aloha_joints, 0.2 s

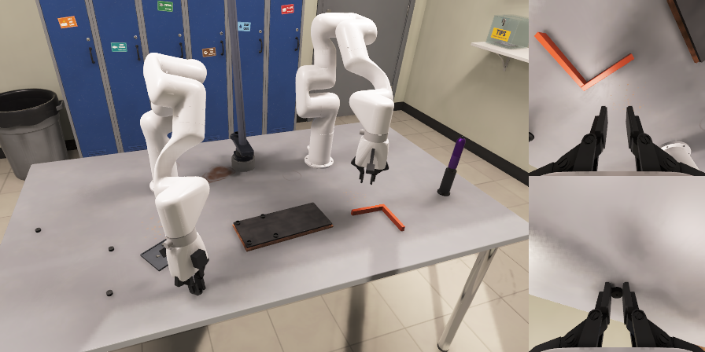R joints 33 33 -33 116 46 33 -70, 611 -305 28, 17 13 -98, -60 80 0, 16. L joints 5 -17 -7 151 -3 45 -35, 400 342 130, 0 0 -100, -57 -82 0, 26. Camera 1318 -363 816, -80 28 -54, 32 95 2
[0.087, -0.289, -0.123, 2.642, -0.050, 0.791, -0.603, 0.29, 0.576, 0.579, -0.568, 2.027, 0.810, 0.570, -1.218, 0.18]

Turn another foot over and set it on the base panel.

[0.095, -0.289, -0.132, 2.638, -0.024, 0.800, -0.623, 0.32, 0.579, 0.576, -0.571, 2.025, 0.804, 0.575, -1.212, 0.11]
